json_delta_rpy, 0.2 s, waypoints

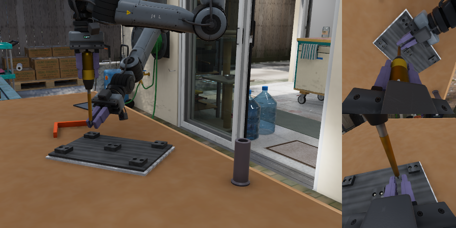R 345 63 87, 63 64 -45, 71 -70 -1, 14. L 355 76 242, 0 1 -100, -100 9 0, 35. Base. Camera 517 1144 400, -36 -90 -26, -93 37 1

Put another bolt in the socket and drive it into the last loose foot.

{"right": {"position": {"x": -5.8, "y": -6.2, "z": 1.2}, "rotation": {"roll": -0.9, "pitch": 0.4, "yaw": -0.5}}, "left": {"position": {"x": 0.0, "y": 0.0, "z": 1.0}, "rotation": {"roll": -0.1, "pitch": 0.0, "yaw": 0.0}, "grip": 0.27}}
